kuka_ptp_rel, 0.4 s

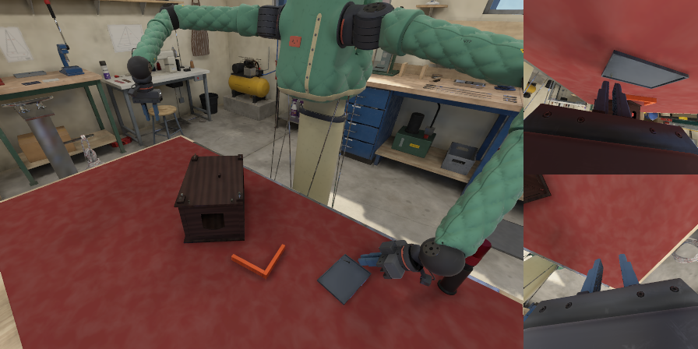R joints 99 68 -117 112 -94 71 -1, 676 -433 1043, 0 0 -100, 70 -71 0, 30. L joints 68 74 -113 86 146 -52 60, 588 554 813, -1 -70 -71, 100 -4 2, 8. Torso joints 850. Base. Camera 1141 603 1434, -63 -53 -56, -65 76 1

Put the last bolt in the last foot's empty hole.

L: PTP_REL {A1 -1.14, A2 -0.65, A3 0.31, A4 -1.07, A5 1.35, A6 0.22, A7 -0.04}
L: GRIP(9.2)
